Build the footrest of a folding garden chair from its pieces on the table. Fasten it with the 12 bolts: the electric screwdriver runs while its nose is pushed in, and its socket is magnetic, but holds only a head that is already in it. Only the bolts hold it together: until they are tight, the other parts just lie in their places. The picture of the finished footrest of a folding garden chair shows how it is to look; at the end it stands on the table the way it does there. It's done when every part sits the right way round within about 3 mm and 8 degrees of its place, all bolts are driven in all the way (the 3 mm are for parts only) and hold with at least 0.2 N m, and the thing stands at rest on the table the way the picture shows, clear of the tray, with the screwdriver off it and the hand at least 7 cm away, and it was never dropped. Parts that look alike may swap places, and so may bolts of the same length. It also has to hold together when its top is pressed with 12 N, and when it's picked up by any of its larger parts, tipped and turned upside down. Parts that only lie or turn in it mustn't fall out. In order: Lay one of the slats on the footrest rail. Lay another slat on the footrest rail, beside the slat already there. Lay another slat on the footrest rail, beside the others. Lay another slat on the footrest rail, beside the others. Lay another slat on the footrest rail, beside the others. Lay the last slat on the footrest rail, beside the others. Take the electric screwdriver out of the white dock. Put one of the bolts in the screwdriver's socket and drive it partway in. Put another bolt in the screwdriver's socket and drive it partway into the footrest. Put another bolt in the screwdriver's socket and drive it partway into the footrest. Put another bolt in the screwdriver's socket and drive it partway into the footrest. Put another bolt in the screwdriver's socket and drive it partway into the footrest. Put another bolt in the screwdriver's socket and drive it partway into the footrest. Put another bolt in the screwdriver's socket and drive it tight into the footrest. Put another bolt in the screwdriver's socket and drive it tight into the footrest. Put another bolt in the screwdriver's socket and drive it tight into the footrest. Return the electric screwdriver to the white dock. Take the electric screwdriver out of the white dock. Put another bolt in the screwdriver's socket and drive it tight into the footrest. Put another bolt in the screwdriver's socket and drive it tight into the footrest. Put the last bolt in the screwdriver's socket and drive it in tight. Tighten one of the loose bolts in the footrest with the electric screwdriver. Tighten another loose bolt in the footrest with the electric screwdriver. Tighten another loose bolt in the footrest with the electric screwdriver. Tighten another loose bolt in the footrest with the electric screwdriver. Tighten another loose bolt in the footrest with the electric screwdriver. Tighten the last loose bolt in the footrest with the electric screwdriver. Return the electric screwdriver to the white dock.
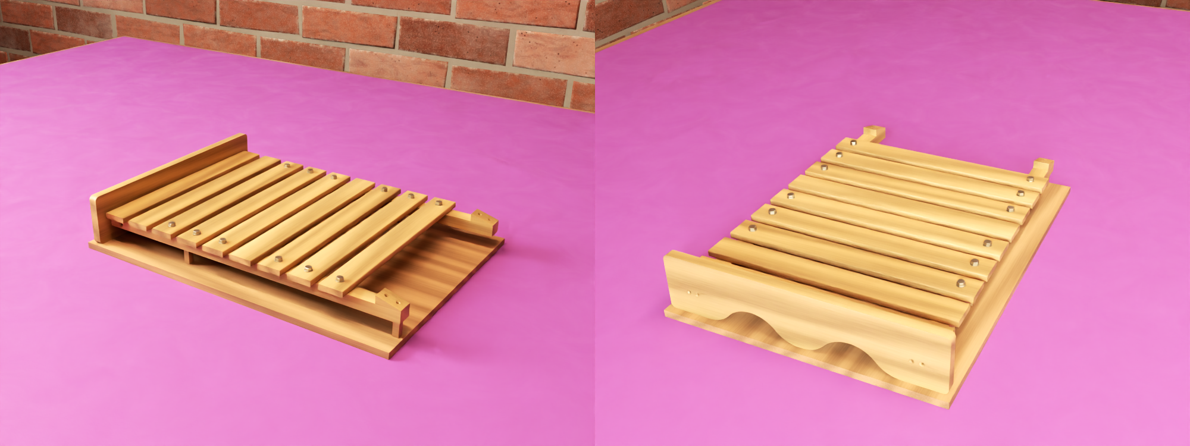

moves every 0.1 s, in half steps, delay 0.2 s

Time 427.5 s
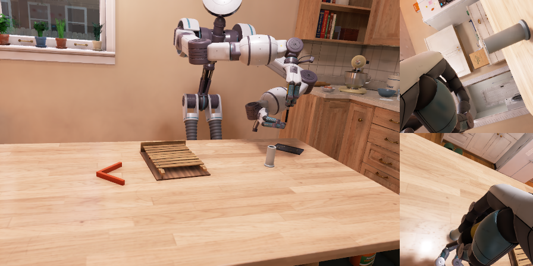C517 R611563614497599513482512402020t522539653i534578654m509580654e503515646 L610594613583507445553518583000t524451632i528435635m509444578e665552729

R499502499501520501500e514478504
R499502499500514500500e510480502
R496504498500510500500 L499502501
R497502497500506500500
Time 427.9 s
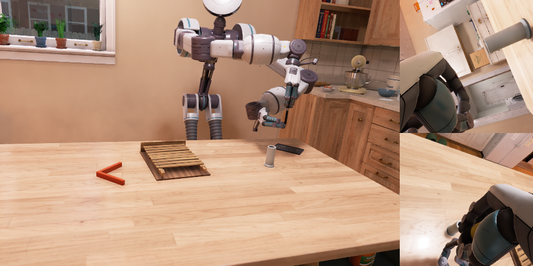C517 R611565614499599514468513406020t522539653i534578654m509580654e505511646 L610594613583507445553518583000t524451632i528435635m509444578e665551729

R497500497500504500500
R499502499500504500500
hold
R500500500499502501500
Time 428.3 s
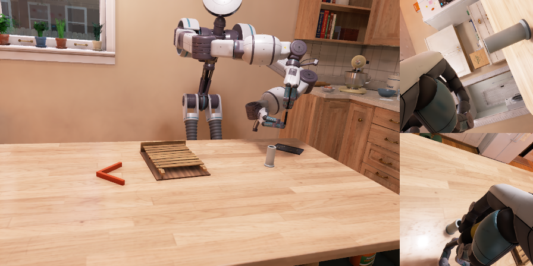C517 R610566613499599514464513408020t522539653i534578654m509580654e506511646 L610594613583507445553518583000t524451632i528435635m509444578e665552729

R500502500499502501500
R500506500 Lt500497499
R500506500e500498500 Lt500498499i500503499m500500502
R499508501t500523492
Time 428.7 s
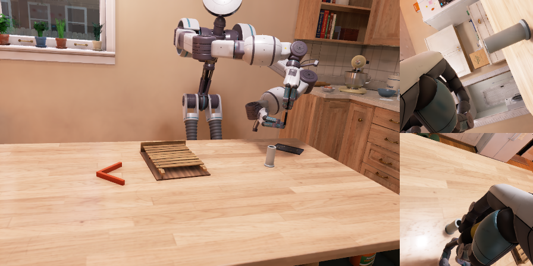C517 R610567613499599514463513408020t522539653i534578654m509580654e506511646 L610594613583507445553517583000t524451633i528435635m509444578e665552729

R499508501i499492498 Lm500501503
R499508501
R500506500
R499506501 Lm500500501
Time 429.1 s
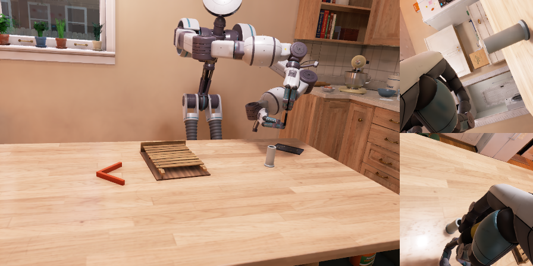C517 R610568613499599514463513408020t522538653i534578655m509580654e506511646 L610594613583507445553517583000t525451633i528436635m509445581e664552729

R499506501
hold
hold
hold
hold
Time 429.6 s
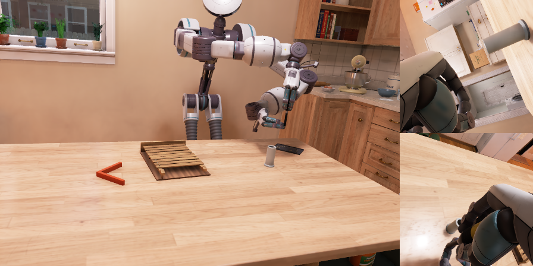C517 R610568613499599514463513408020t522538653i534578655m509580654e506511646 L610594613583507445553518583000t526452633i528436635m509445582e664552729

R499502501
R499500501 Lt498496499
R499498501
Rt501524492
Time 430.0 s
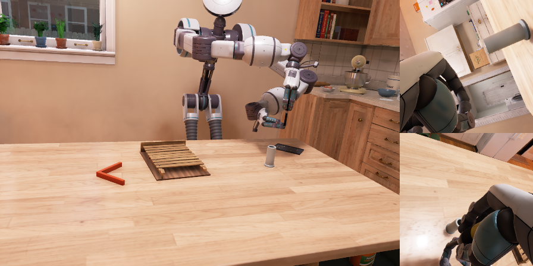C517 R610568614499599514463513408020t522539653i534578655m509580654e506511646 L610594613583507445553518583000t526451633i528436635m509445582e665552729

R500500500
Lt499496498i501504498
hold
Lm500500499
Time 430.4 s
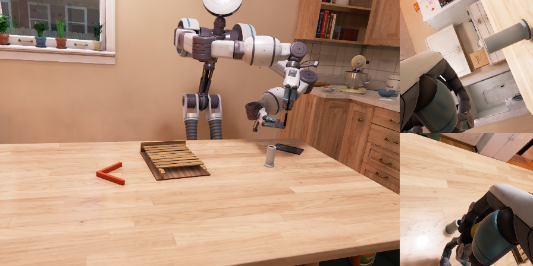C517 R610567613499599514463513408020t522539653i534578655m509580654e506511646 L610594613583507445553518583000t525451633i528436636m509445582e665552729

Ri498491497
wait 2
R499500501
hold
R497498500500490500500
R499494501500476500500
R499494501501464501500 Li500503498
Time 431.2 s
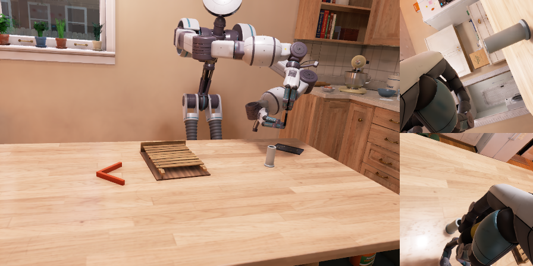C517 R610568614499599514463512408020t522539653i534578655m509580654e506511646 L610594613583507445553517583000t525451633i528436636m509445581e665552729

R500494500501460501500e471488491
R500496500500460500500 Lm500500501
R500496500500460500500
R500498503500470500500
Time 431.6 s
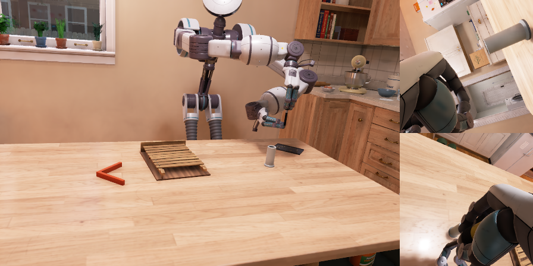C517 R610567614495599513486513402020t522539653i534578655m509580654e500510645 L610594613583507445553518583000t524451633i528435636m509445581e665552729

R500500503500484500500 Lt500497498
R501504501
R500506500
R500508500
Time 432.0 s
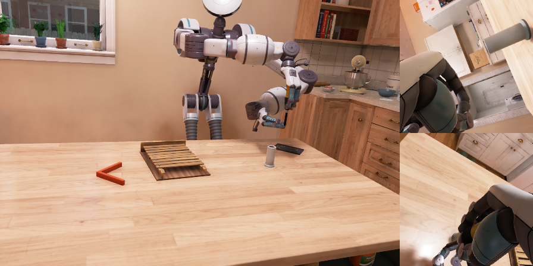C517 R610567614493599512504512401020t522539653i534578655m509580654e497510644 L610594613583507445553517583000t524451633i528435636m509445582e665552729

R500508500
R500508500e500498500
hold
hold
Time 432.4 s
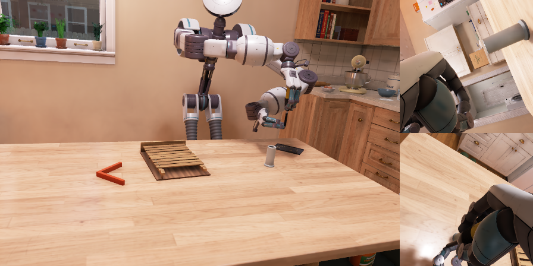C517 R610568614493599512504512401020t522539653i534578654m509580654e497510644 L610594613583507445553517583000t524451633i528436635m509445582e665552729

hold
hold
hold
R499504501
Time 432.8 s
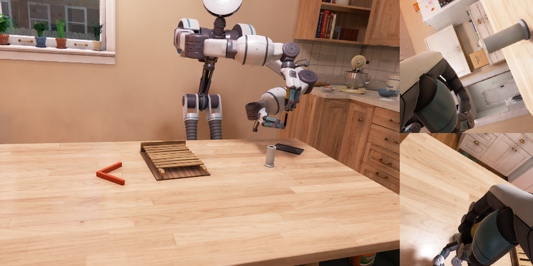C517 R610568614493599512504512401020t522539653i534578654m509580654e497510644 L610594613583507445553517583000t525451633i528436635m509445582e665552729

R499500501
R499498501
R499498501
R499500501 Lt499496498
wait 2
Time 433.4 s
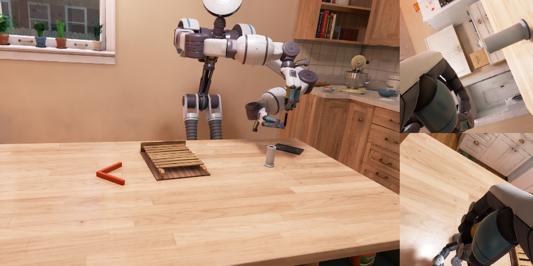C517 R610568614494599512503512401020t522539653i534578654m509580654e497510644 L610594613583507445553517583000t525451633i528435635m509445582e665552729

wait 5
Li501503499
L500500500t499497498
L500502500i500502499m500500501
L501504501t499498499m500500502
L501508501
L501512501m500500502
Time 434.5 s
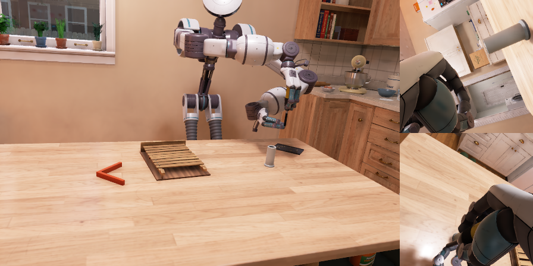C517 R610568614494599512503512401020t522539653i534578654m509580654e497510644 L610594613583507445553518583000t525451633i528436636m509445582e665552729

L500516500m500500502
L499520501m500500502
L490520506m500500502
R500496500 L481518514t500499500i500501499e490508498
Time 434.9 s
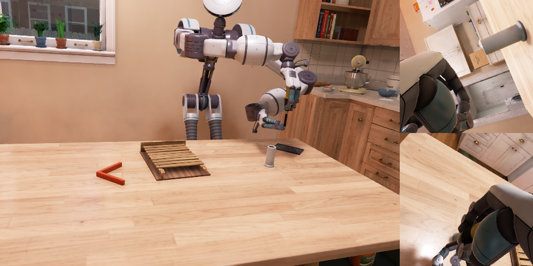C517 R610568614493599512503512401020t522539653i534578654m509580654e497510644 L610597613583507445553518583000t524451633i528435636m509445585e664554729

L482510513m500500501
L490502506m500500501
hold
hold
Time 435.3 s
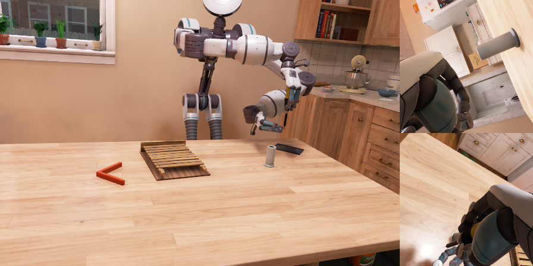C517 R610568614493599512503512401020t522539653i534578654m509580654e497509644 L608599615583507445553518583000t524451633i528435635m509445586e662555729

hold
L500500500
Lm500500501
hold
hold
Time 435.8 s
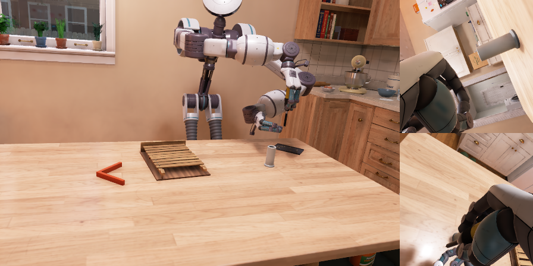C517 R610568614493599512503512401020t522539653i534578654m509580654e497509644 L608600615583507445553517583000t524451633i528435635m509445588e662555729

hold
hold
hold
hold
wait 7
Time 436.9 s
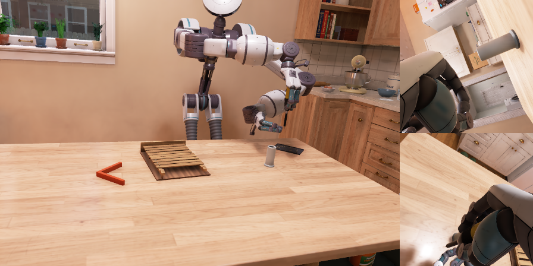C517 R610568614493599512503512401020t522539653i534578654m509580654e497509644 L608600615583507445553517583000t524451633i528435635m509445588e662555729

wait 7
R496490496
R488482487501500499500
R468472473506498498500 L505502506501500499500
R443470457510494496500 L512506511506498498500
R417476448513490494500e407498486 L515508511516492494500
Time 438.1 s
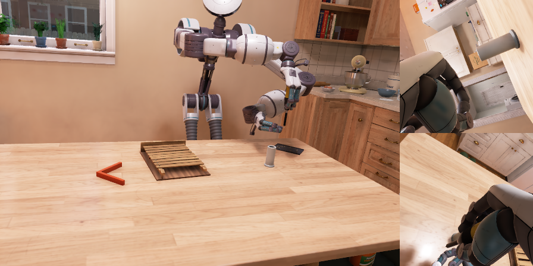C517 R609566612494599513504513401020t522539653i534578654m509580654e494509644 L608600615583507445553518583000t524450633i528435635m509445588e662555729

R401486449515488490500 L509506508525486489500
R394496453515488490500e383512495 L507506507531482486500e487490474
R394500456513488491500 L505506509533482486500
R395504460509490492500e392510508 L508506509535482488500
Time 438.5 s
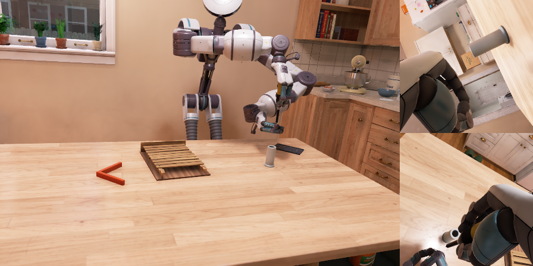C517 R592562603497598521511521403020t522539653i534578654m509580654e474510642 L610601617587509451548504587000t524450633i528435635m509445588e662554727

R395508463507490493500 L508508512536482489500
R392506462505492493500 L508504509535484491500
R390508464505494493500e398510518 L506506510536486492500
R389512465503494495500 L508506509537486494500
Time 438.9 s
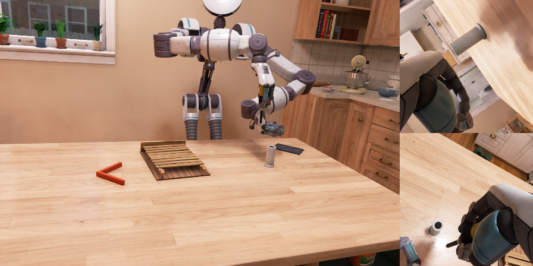C517 R571563596501596527520526406020t522539653i534578654m509580654e453513644 L612603620593510464537479590000t524450633i528435635m509445588e659552722

R392514465502494496500 L509504510539488492500e487484474
R393516467502494496500 L509504513539488495500
R393516467500496497500e417506531 L509506513539490495500
R393518467499496499500 L510510515538490498500
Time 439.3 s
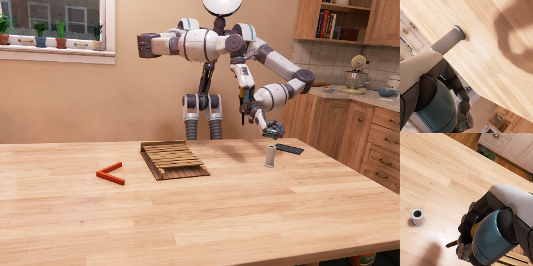C517 R549567589503596529525527407020t522539653i534578654m509580654e434515650 L614604622596512475528454584000t524450633i528435635m509445588e657549718

R393520464499496499500 L510506515540492499500
R393522464496496498500e429504534 L509506516541492501500
R393522467496496498500 L510506515540494502500
R394522471494496500500 L510508518538496504500
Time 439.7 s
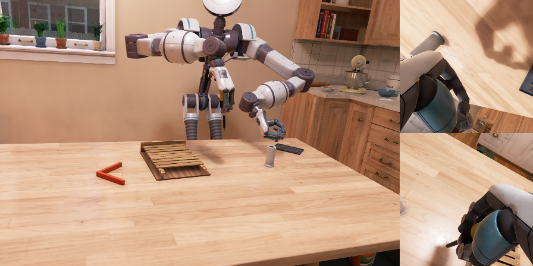C517 R527571582504596528528526408020t522539653i534578654m509580654e419516657 L616606626597516484522432570000t524450633i528435635m509445588e655547715

R398522473496496501500 L512508519539496505500e498486491
R398522473493496504500 L513508521539496508500
R397524471493496504500e450498534 L513506518538498509500
R396532470491494505500 L512510519538500512500
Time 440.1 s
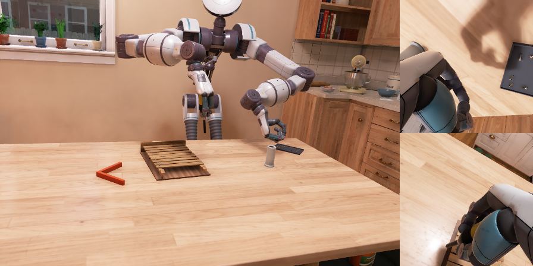C517 R506576577503597525531523408020t522539653i534578654m509580654e407517664 L619608630597521491522416549000t524450633i528435635m509445588e654545713

R397532468490494506500 L512508519539502514500
R398536473488494508500 L513508518537502515500
R401540476487494509500e461500532 L516510518536502516500
R409544479487494512500 L514510519534502518500
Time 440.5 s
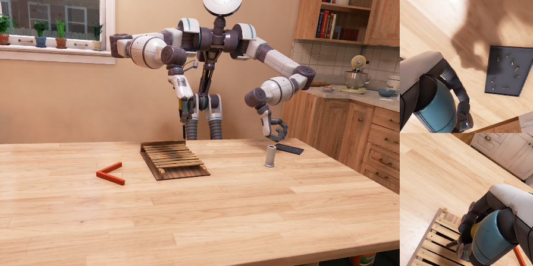C517 R485582571498598519534518408020t522539653i534578654m509580654e398518671 L621610634595530497530408525000t524450633i528435635m509445588e655544713

R420548483487494512500 L514508519534504520500
R440546489492496509500t500523492 L513508521531506523500
R465536494 L512508519530506524500
R485518498499500501500 L512508519530506527500
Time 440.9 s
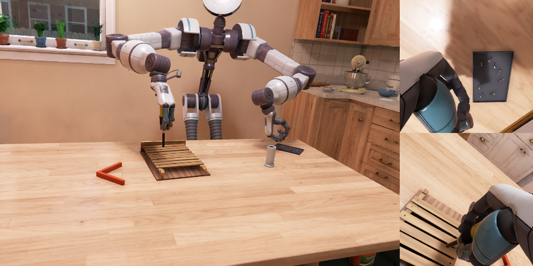C517 R466592566490599510537513408020t522539653i534578654m509580654e393519676 L623613638591542502542409501000t524450633i528435635m509445588e657544715

R494506500 L513510518530508527500
L516508518525508528500
L515510516524508530500
L515510516521508532500e515500514
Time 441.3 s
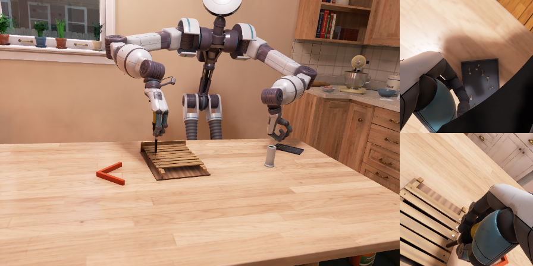C517 R463596566489599509537513408020t522539653i534578654m509580654e392520677 L625615642582556507557420480000t524450633i528435635m509445588e659545717

L515510516519510534500
L515508516516510534500
L512508516516510534500
L512508516513510536500
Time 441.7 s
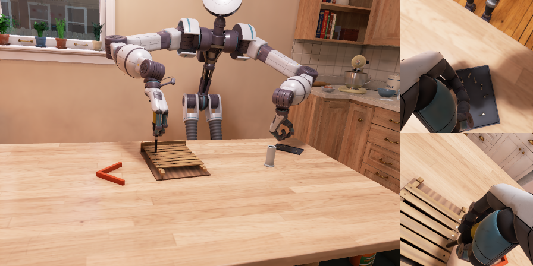C517 R463596566489599509537513408020t522539653i534578654m509580654e392520677 L628617645568572512571438465000t524450633i528435635m509445588e662545721

L515510514512510538500
L515512514509508537500
L512514513508508536500
L512512513506508537500
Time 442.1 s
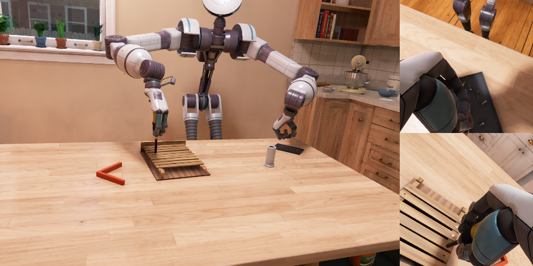C517 R463596566489599509537513408020t522539653i534578654m509580654e392520677 L629620648549586515581462455000t524450633i528435635m509445588e664548725

L512512513503510540500
R500498500 L513514512501510540500
L513516512499508538500
L509522510498506528500
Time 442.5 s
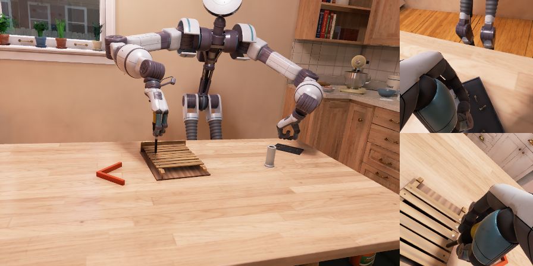C517 R463596566489599509537513408020t522539653i534578654m509580654e392520676 L630623651526595516585486449000t524450633i528435635m509445588e665551729

L508526509501502516500e501508510
L502522506500500506500
hold
hold
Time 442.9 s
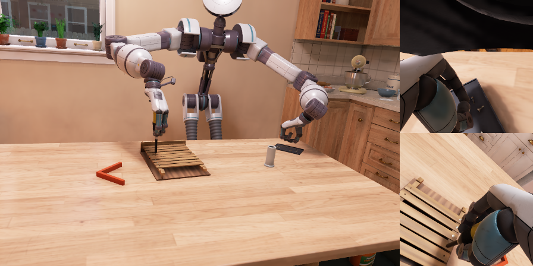C517 R463596566489599509537513408020t522539653i534578654m509580654e392520676 L632627653509598515584501446000t524450633i528435635m509445588e666553731

L501500501
hold
hold
hold
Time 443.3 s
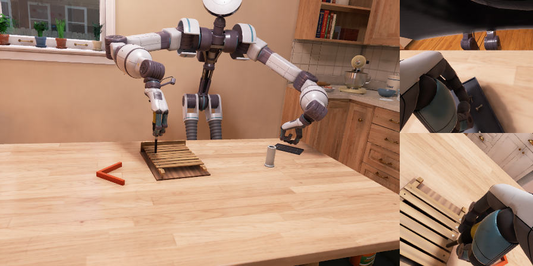C517 R463596566489599509537513408020t522539653i534578654m509580654e392520676 L632628653509598515584500446000t524450633i528435635m509445588e666553732

hold
hold
hold
hold
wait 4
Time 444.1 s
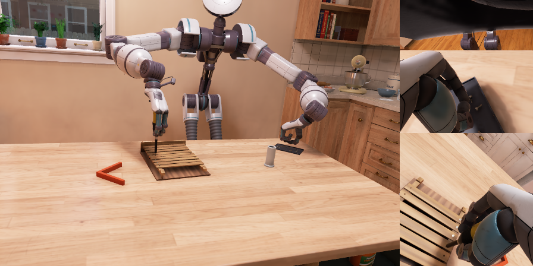C517 R463596566489599509537513408020t522539653i534578654m509580654e392520676 L632628653509598515584500446000t524450633i528435635m509445588e666553732

hold
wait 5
R495498507500498500500
R489498512500496500500
R485500516499494499500
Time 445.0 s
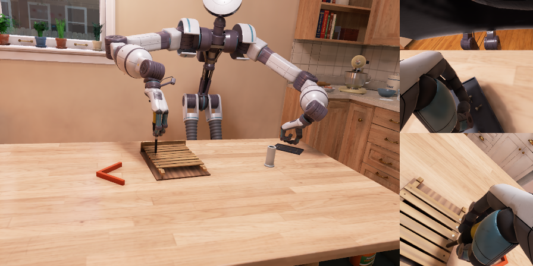C517 R463596566489599509537513408020t522539653i534578654m509580654e392520677 L632628653509598515584500446000t524450633i528435635m509445588e666553732

R486500518499494499500
R488500516500494500500
R490500509501494499500e493490507
R496500504501494499500
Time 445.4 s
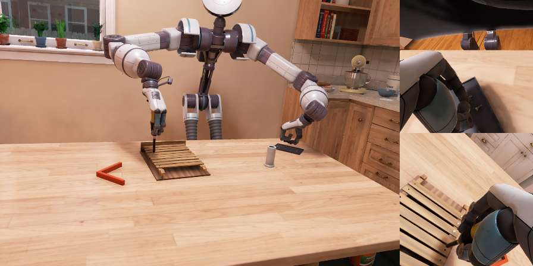C517 R460596569489599508541512410020t522539653i534578654m509580654e389520680 L632628653509598515584500446000t524450633i528435635m509445588e666553732

R500502500500492500500
R501506501500492500500
R500504503500494500500
R499502501500494500500
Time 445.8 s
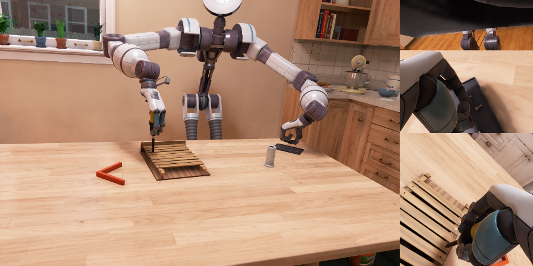C517 R460598570489599508546512412020t522539653i534578654m509580654e389519680 L632628653509598515584500446000t524450633i528435635m509445588e665553732

R499502501500494500500
R500502500500494500500
R501500499500494500500
R503500497500494500500
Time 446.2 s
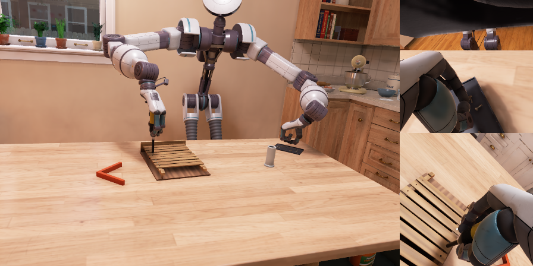C517 R459598570489599508549512414020t522539653i534578654m509580654e388519680 L632628653509598515584500446000t524450633i528435635m509445588e665553732

R503500495500494500500
R502502496500494500500t501524492
R500504497500494500500
R499502501500494500500
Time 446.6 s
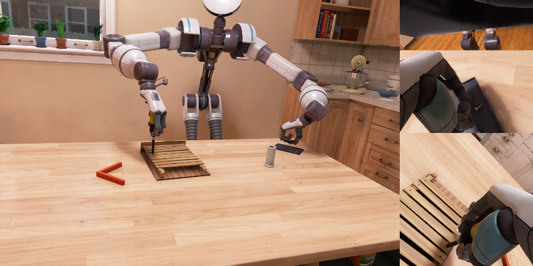C517 R460599569488599507553513416020t522539653i534578654m509580654e389520680 L632628653509598515584500446000t524450633i528435635m509445588e665553732

R497500505500492500500
R497500505500492500500
R497500505500494500500
hold
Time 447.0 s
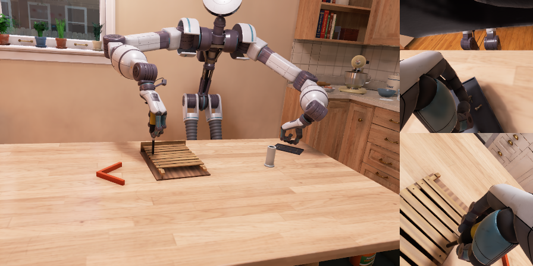C517 R459599570487599507557513419020t522539653i534578654m509580654e389520680 L632628653509598515584500446000t524450633i528435635m509445588e665553732

hold
hold
hold
hold
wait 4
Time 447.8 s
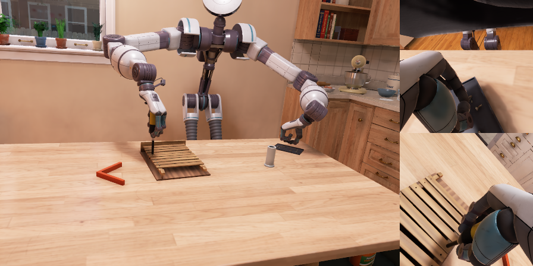C517 R459599570487599507558513420020t522539653i534578654m509580654e389520680 L632628653509598515584500446000t524450633i528435635m509445588e665553732

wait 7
R499500501
hold
R500502500
hold
R501502499
R501502499
